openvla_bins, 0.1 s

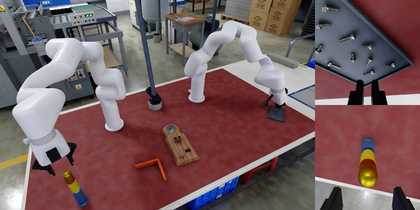R -363 225 703, 6 80 60, 77 -41 48, 60. L 817 -3 1261, 45 65 61, -26 -56 78, 9. Camera 858, -6 -80 -60

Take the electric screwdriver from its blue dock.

129 132 131 128 128 128 171 128 128 128 128 128 128 28
